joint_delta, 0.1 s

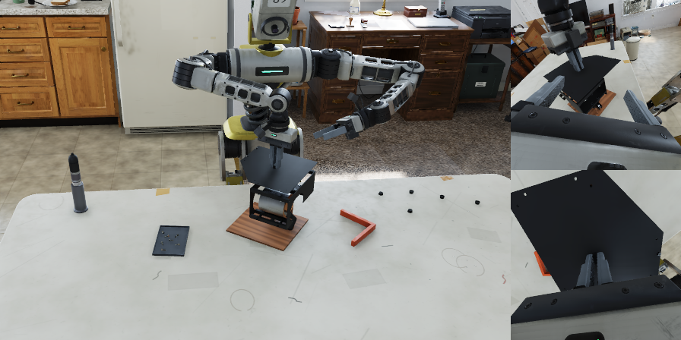R joints 106 19 -106 90 -74 80 -75, 455 -48 229, 0 0 -100, -62 -79 0, 7. L joints 79 76 -91 121 -25 37 -108, 374 119 276, 11 -95 -30, -91 2 -41, 110. Torso joints 412. Base. Camera 1886 -377 1037, -85 16 -49, 17 99 3

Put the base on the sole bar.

R501498487506500485501493 L501501500501499500502500
